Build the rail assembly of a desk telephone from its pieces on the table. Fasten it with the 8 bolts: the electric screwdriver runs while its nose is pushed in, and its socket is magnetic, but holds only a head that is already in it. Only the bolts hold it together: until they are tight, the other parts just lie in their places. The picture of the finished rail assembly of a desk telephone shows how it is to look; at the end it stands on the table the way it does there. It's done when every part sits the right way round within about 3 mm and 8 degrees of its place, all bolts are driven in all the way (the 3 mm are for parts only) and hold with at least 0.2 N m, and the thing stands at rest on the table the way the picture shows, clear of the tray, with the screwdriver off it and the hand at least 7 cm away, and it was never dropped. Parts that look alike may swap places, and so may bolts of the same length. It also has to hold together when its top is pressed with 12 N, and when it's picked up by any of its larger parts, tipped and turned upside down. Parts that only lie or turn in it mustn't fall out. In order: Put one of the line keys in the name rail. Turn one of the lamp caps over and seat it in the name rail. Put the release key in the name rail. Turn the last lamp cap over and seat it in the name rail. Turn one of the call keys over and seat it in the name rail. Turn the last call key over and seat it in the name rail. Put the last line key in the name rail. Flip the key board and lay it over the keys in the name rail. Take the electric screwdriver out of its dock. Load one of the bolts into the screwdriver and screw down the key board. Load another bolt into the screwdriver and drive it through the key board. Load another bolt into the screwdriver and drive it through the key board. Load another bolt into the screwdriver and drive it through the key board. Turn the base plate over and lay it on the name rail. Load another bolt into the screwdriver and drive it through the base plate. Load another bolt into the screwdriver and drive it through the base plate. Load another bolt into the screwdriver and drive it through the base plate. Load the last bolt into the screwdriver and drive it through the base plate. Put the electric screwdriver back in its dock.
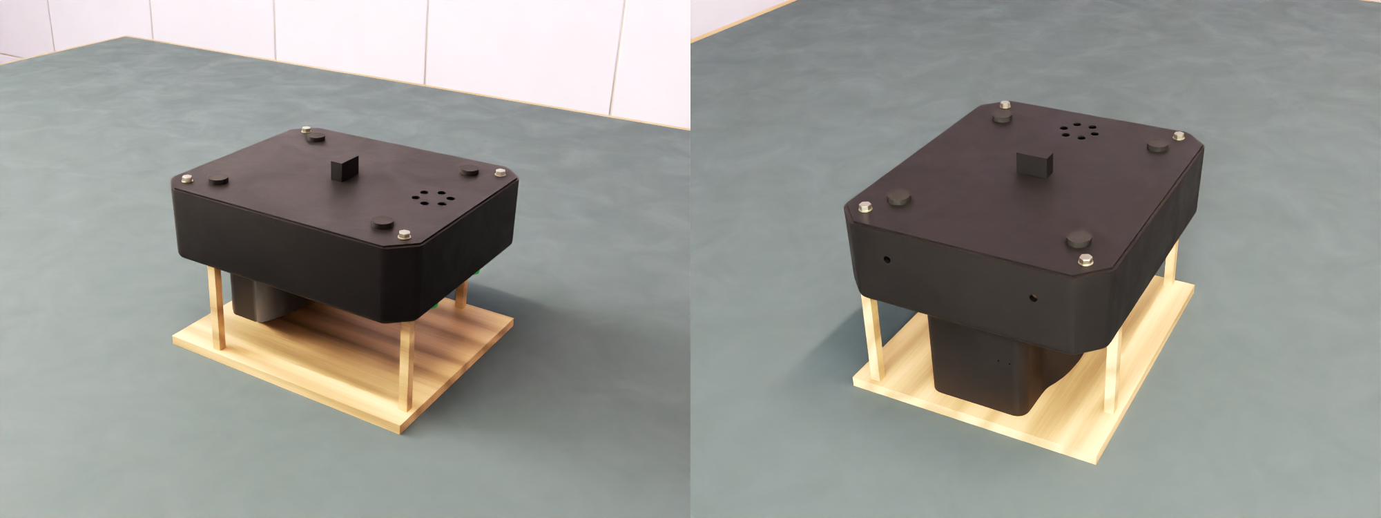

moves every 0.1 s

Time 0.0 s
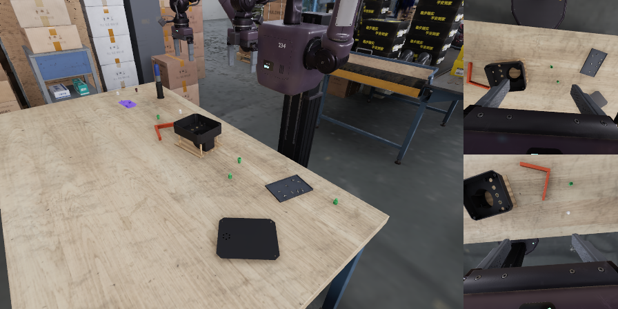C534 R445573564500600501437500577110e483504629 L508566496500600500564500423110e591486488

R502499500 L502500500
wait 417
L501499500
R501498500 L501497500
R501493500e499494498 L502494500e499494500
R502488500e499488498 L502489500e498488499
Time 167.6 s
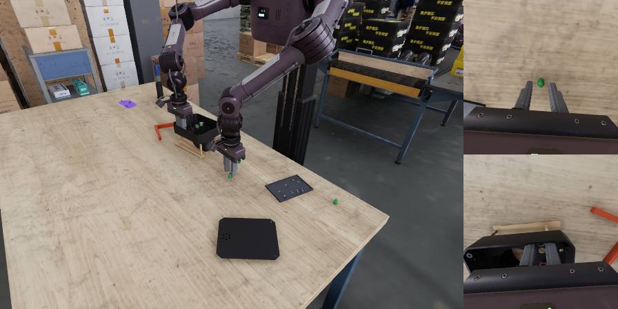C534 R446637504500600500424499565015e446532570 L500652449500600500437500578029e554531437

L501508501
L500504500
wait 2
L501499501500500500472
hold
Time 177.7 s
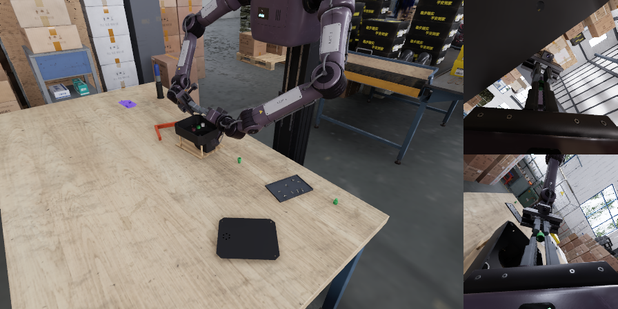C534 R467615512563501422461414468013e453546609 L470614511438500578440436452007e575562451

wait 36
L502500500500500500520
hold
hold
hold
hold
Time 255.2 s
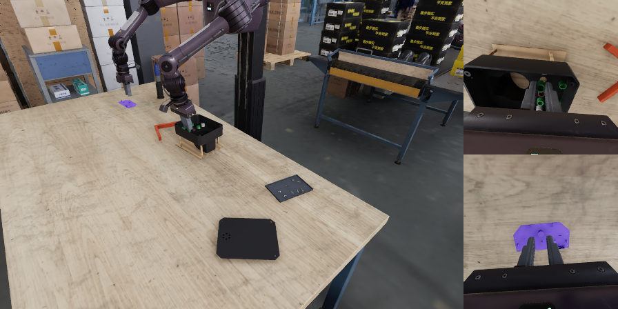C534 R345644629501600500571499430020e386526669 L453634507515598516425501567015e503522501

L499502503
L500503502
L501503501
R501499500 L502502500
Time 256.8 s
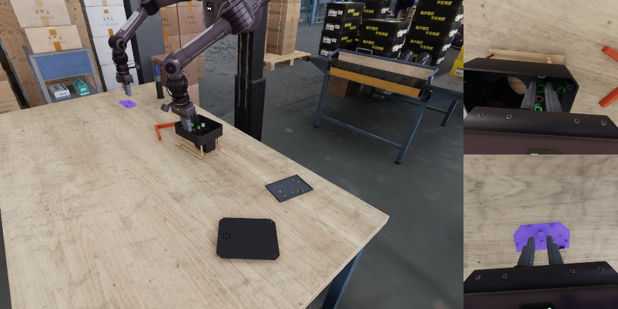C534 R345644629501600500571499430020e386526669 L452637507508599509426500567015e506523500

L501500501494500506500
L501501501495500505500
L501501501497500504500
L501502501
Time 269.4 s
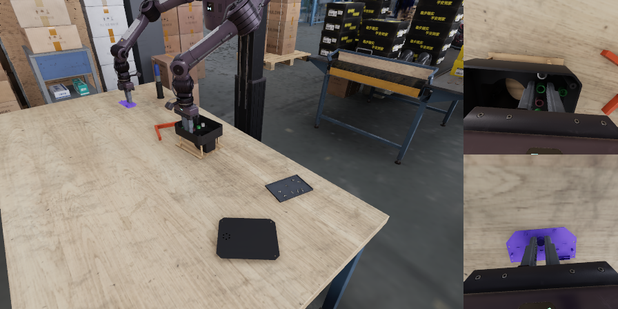C534 R345655628501600500572499430013e388534662 L452639508501600501426500567021e511524499

R502497500 L501497501
R502494500 L501493501
R502489500 L501487501
R503483499499499500500 L501481500500500500504
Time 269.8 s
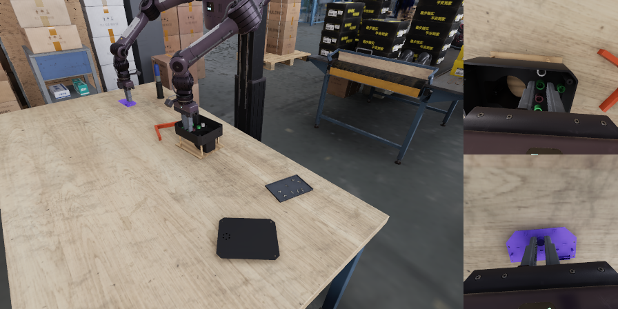C534 R345652628500600500572499430013e387532664 L452635508500600501426500567021e512522498

R509480494498496499500 L499475502501500501500
R515478486497492497500 L497470506503501503500
R522479478495488496500e496486504 L493467513506502505500e510485495
R529482473492485496500 L486467520510503509497
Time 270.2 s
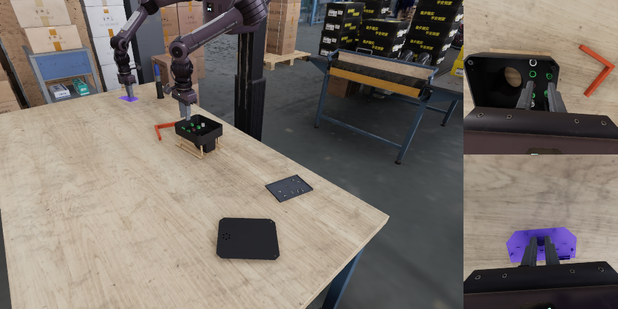C534 R352643620505600493581492442013e386525669 L449622512494600507428491569025e516516496

R534483469491482496500 L480469528514504512500
R537483466490480495500 L476469535517504515500
R536484466489481496500 L476470537518504516500
R534486467488481497500 L477471535518505516500
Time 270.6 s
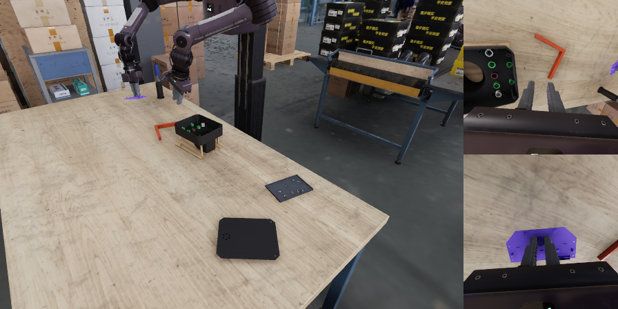C534 R368636606515597481593480470013e385522672 L439608527474591533438458567022e524515495

R534486466488481497500 L478472533517505516500e510503500
R535484464487481498500 L478474532516504516500
R535483465487481499500 L481480528513503513500
R535484466487482499500e499498491 L485489523510502510500
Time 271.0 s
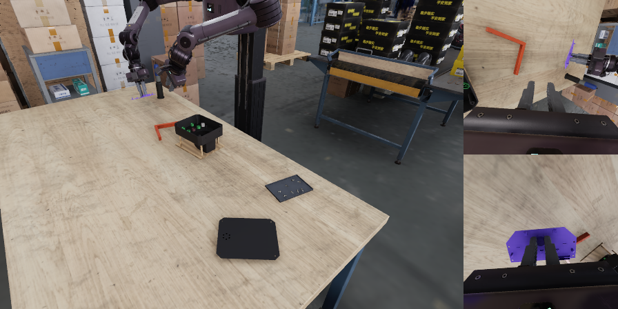C534 R383629590525592468597475503013e385521671 L429599540459574552453433558022e528517495

R535485466486482500500 L488499519506501506500
R536485466485482501500 L490508514
R536484466485483501500 L493511511
R534483466485483501500 L495510508
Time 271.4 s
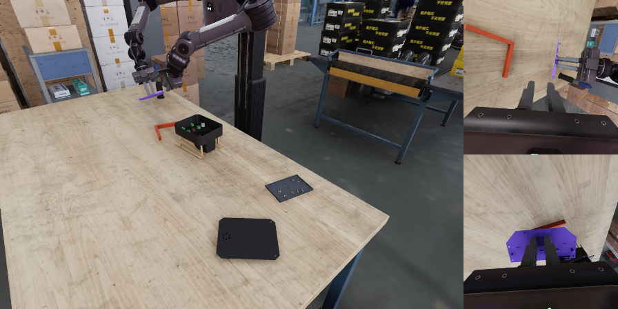C534 R399623575534583457592480534013e385522668 L425602545456571555456430556022e524521496

R534484466485484502500 L497507507
R534484466484484503500 L499504505
R531485470485486503500 L500502502
R525488475488489503500
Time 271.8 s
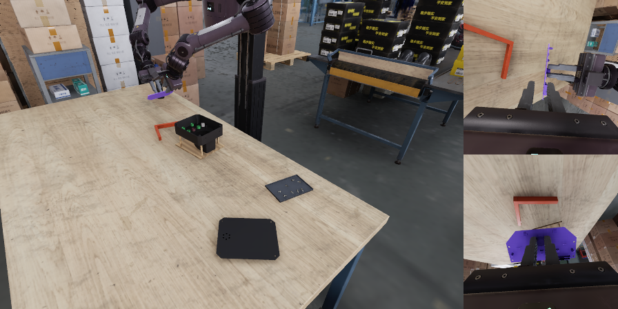C534 R412616561542574448582494558013e385524662 L424604547456571555456430556022e522522497

R517492483491493502500 L500499501
R510495491495496501500 L500499501
R505497496497498500500
hold
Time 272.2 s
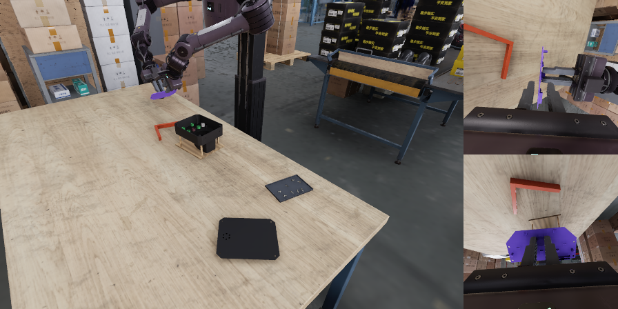C534 R416615556544571445578500563013e385525660 L424604547456571555456430556022e522522497

hold
hold
hold
R501499501
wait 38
L500501502
L499503504
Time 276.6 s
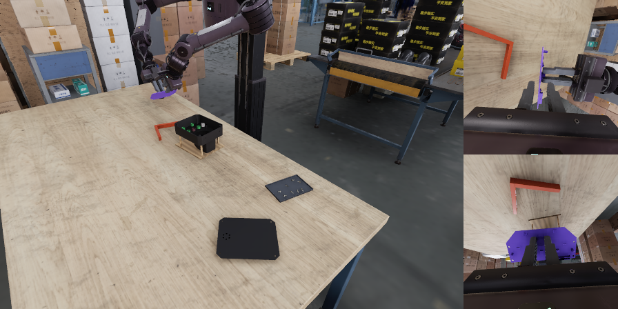C534 R416615556544571445578500562013e385525660 L424604547456571555456430556022e522522497

L498505505
L497507506501500501500
L496508507
L497507507500500500500
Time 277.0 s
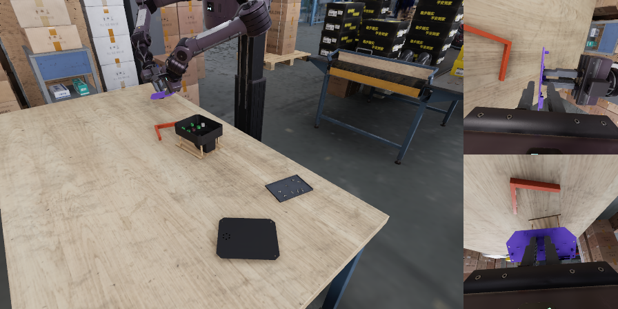C534 R416615556544571445578500562013e385525660 L422607549456570556457429555022e520525498

L498504505
L499503504
hold
hold
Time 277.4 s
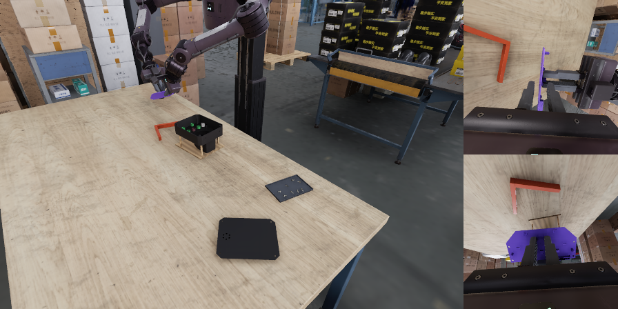C534 R416615556544571445578500562013e385525660 L421609551456570556456429555022e518526498

L501499500500500500478
hold
hold
hold
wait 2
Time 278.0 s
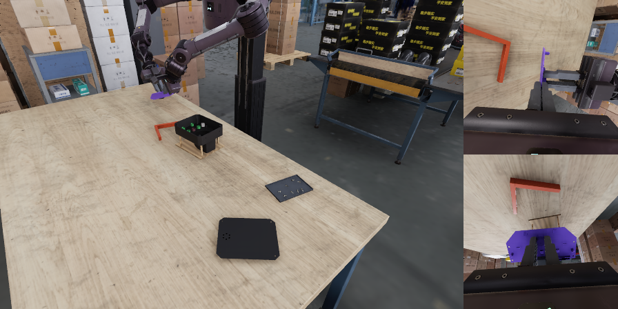C534 R416615556544571445578500562013e385525660 L421609551456570556456429555000e518526498

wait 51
R501499501500500500514
R501499501500500500511
hold
hold
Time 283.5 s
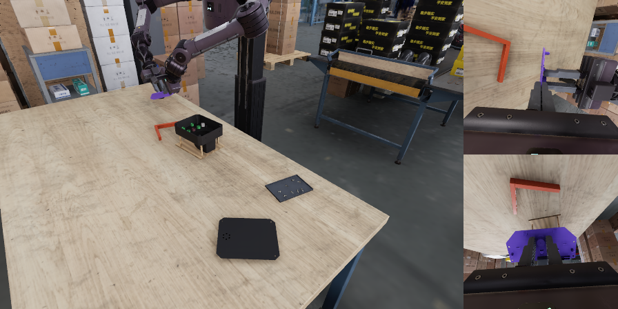C534 R416615557544571445578500562025e385525660 L421609551456570556456429555000e518526498

hold
hold
hold
R500498502
R499497503
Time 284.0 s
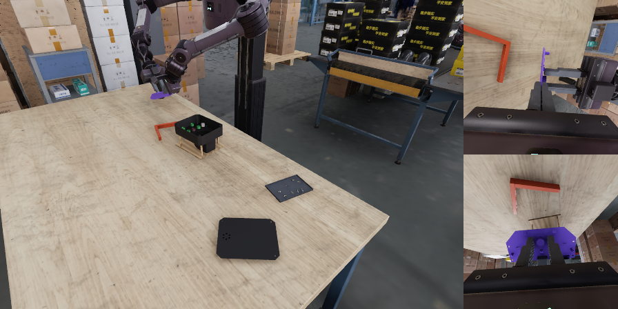C534 R416614557544571445578500562024e385525660 L421609551456570556456429555000e518526498

R498494504
R497492506 L502498500
R497493506 L504495498
R498495504e498494500 L506492496
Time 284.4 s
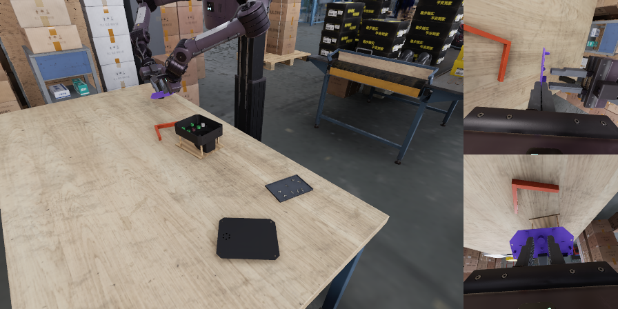C534 R414612559544571445578500562024e385523663 L422608550456570556456429555000e519525498

R500497502 L508490492502497498500
L510489488505492495500
L513491487509486490500
L515495487512480486500
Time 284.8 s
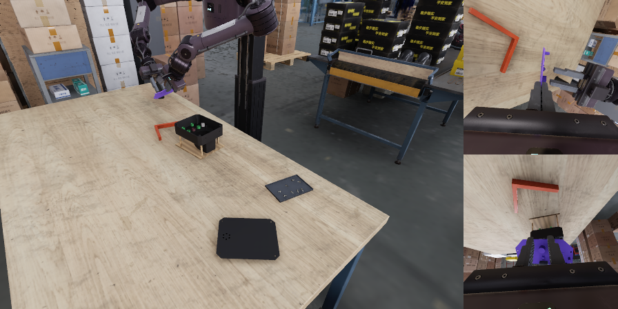C534 R414611559544571445578500563024e384522663 L426604545455570555440430539000e526524497

L515497486516476483500
L515499486518473481500
L515499486519473481500e516500501
L515500487518474481500
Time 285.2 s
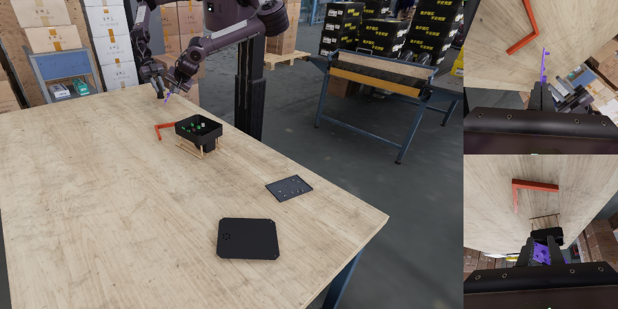C534 R414611559544571445578500562024e384522663 L433603538452568555416447492000e535524497

L515500487519474481500
L516499486520473480500
L516499485520472479500
L516499486521472480500
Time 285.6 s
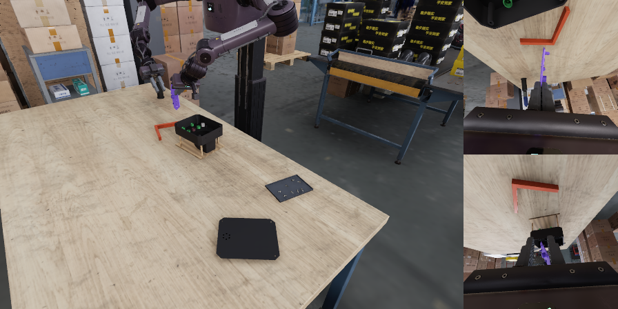C534 R414611559544571445578500562024e384522663 L439603531449566555419484444000e543524498

L516500486521473480500
L516500485522473480500
L515501485521474480500
L515503486520476481500
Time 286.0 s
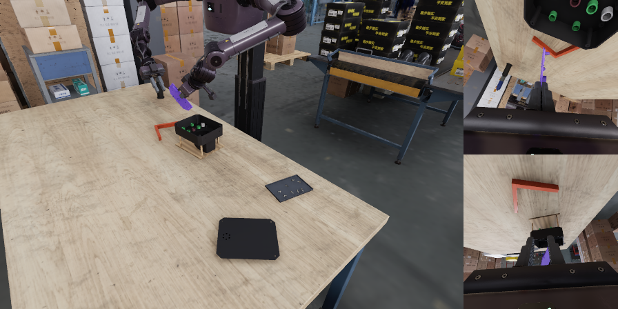C534 R414611559544571445578500562024e384522663 L446604524446564555450528418000e550524500

L515505487521475481500
L516506487522474481500
L516508487523474480500e506499502
L516510485523474480500
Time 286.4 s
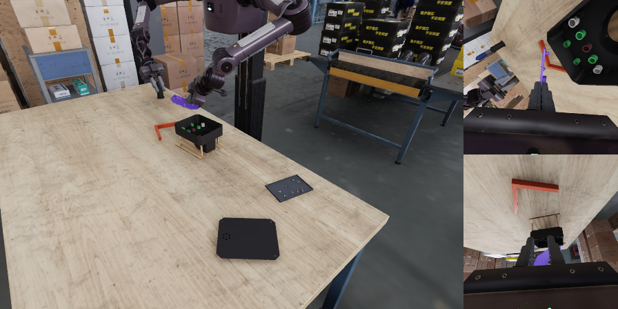C534 R414611559544571445578500562024e384522663 L453608517443562555497565424000e555523502

L515511486523475481500
L515512487523477481500
L512511490519481485500
L509511493513485489500
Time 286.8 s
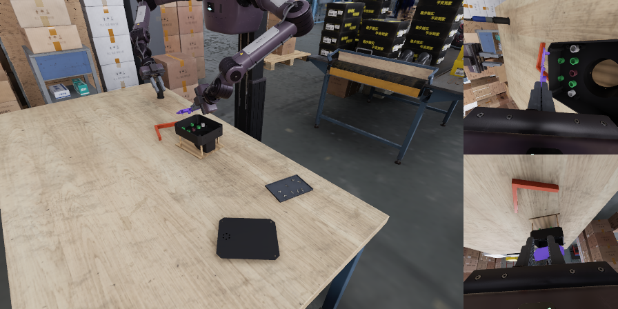C534 R414611559544571445578500562024e384522663 L459613512441559555536580453000e557525503

L506512496508491493500
L503512499504496496500
L501509501502498498500
L500506502
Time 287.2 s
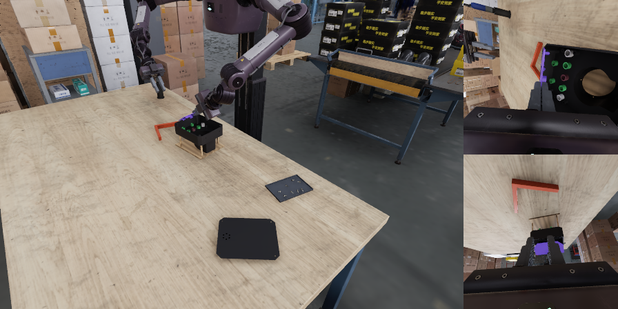C534 R414611559544571445578500562024e384522663 L460618511441559555544581461000e556527503

hold
hold
hold
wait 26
L500500502
